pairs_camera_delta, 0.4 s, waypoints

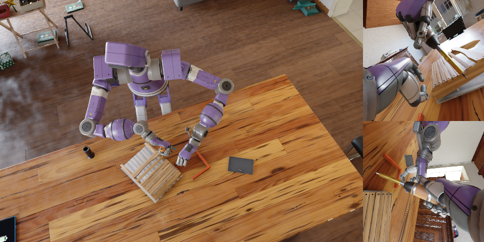R -84 209 1570, 13 97 18, 99 -11 -13, 0, tips 66 96 78, 21 32 75, 5 28 62, -11 27 53. L 0 246 1660, -20 80 57, 55 -39 74, 3, tips 17 -34 106, 19 -60 108, 6 -44 74, -10 -40 66. Base. Camera 2397, -7 -53 -84

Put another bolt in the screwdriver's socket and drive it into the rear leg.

R: position x=+7 y=-9 z=-13 rotation rx=-11.6 ry=-7.3 rz=-10.1 thumb thumb_x=-2 thumb_y=+0 thumb_z=+2 index index_x=+0 index_y=+0 index_z=-5 middle middle_x=+1 middle_y=+2 middle_z=-3 ring ring_x=+0 ring_y=+2 ring_z=-3 | L: position x=+0 y=+0 z=+0 rotation rx=+0.1 ry=+0.0 rz=-0.1 thumb thumb_x=+0 thumb_y=+0 thumb_z=+0 index index_x=+0 index_y=+0 index_z=+0 middle middle_x=+0 middle_y=+0 middle_z=+0 ring ring_x=+0 ring_y=+0 ring_z=-1
